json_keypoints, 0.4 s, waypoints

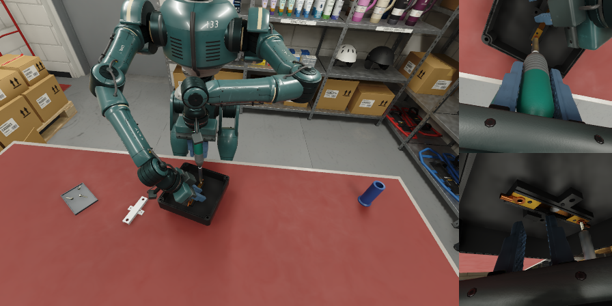R 501 66 60, -26 53 -81, -86 -51 -6, 25. L 442 60 204, 0 0 -100, 0 -100 0, 30. Base. Camera 900 166 677, -70 -2 -71, -7 100 5
{"right": {"points": [532.0, 2.9, 157.4, 520.6, 77.6, 61.4, 482.0, 54.6, 58.7]}, "left": {"points": [442.3, 59.2, 324.5, 442.3, 34.5, 204.4, 442.5, 84.6, 204.6]}, "base": [0.0, 0.0, 0.000]}

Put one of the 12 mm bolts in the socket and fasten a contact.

{"right": {"points": [530.3, 3.3, 147.2, 519.6, 77.2, 50.6, 481.1, 54.3, 47.7]}, "left": {"points": [444.7, 61.0, 322.5, 444.7, 51.3, 202.4, 444.7, 71.7, 202.5]}, "base": [0.0, 0.1, 0.000]}
